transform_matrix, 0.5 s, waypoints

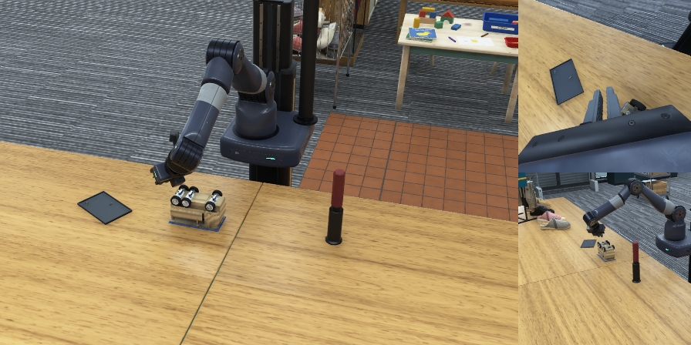R 557 -135 120, -46 -54 -71, -76 65 0, 10. Base. Camera 2003 548 1120, -82 -23 -53, -27 96 1
matrix: -0.459 -0.763 -0.455 0.557 -0.543 0.647 -0.536 -0.135 0.703 0.001 -0.711 0.120; gripper: 0.010
base: 0.000 0.000 0.000

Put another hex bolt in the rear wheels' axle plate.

matrix: -0.931 -0.225 -0.287 0.552 -0.212 0.974 -0.077 -0.223 0.297 -0.011 -0.955 0.108
